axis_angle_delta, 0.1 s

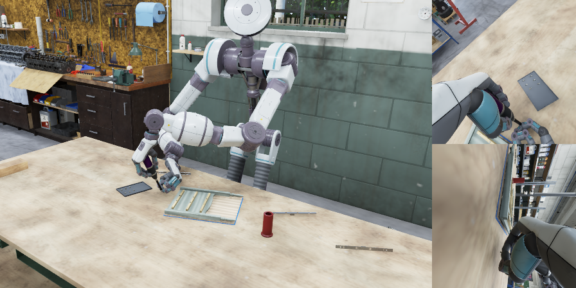R 674 -88 781, 83 -13 -55, 22 97 10, 0, tips 25 50 133, 28 65 135, 9 55 83. L 730 -100 904, -43 7 -90, -86 28 44, 23, tips 21 -30 152, 33 -73 154, 9 -75 155. Base. Camera 1916 1053 1608, -78 -53 -33, -56 82 3

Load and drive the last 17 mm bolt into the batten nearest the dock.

right position: 0.0 0.0 0.0; rotation: -0.48 0.86 -0.17 0.1; gripper: 0.0; thumb: -0.1 0.2 -0.1; index: 0.1 -0.2 -0.1; middle: 0.0 0.0 0.0
left position: -0.3 0.1 0.2; rotation: -0.44 0.08 -0.89 9.5; gripper: 0.8; thumb: 0.3 -3.7 -1.3; index: -0.2 1.3 -0.4; middle: -0.1 2.1 -1.0
base: 0.0 0.0 0.0
